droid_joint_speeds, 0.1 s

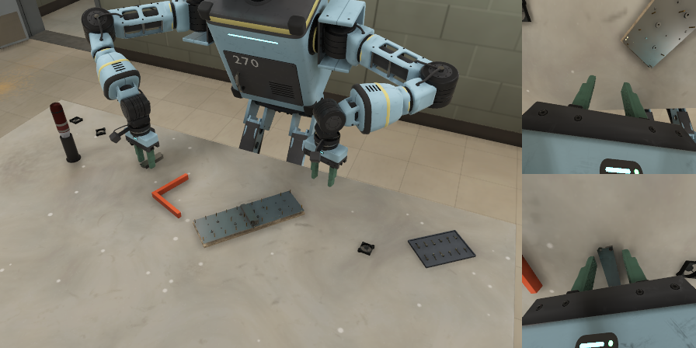R joints 121 47 -124 109 -98 60 76, 457 -259 17, 1 -1 -100, -24 -97 0, 45. L joints 105 72 -89 125 -99 84 38, 398 332 106, 0 1 -100, -26 -96 -1, 45. Torso joints 408. Base. Camera 1347 579 921, -70 -33 -64, -42 91 0

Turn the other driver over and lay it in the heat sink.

[0.00, 0.00, 0.00, -0.01, 0.00, 0.00, -0.01, 0.95, 0.00, 0.00, 0.00, 0.00, 0.00, 0.00, 0.00, 0.59, 0.000, 0.000, 0.000, 0.00]
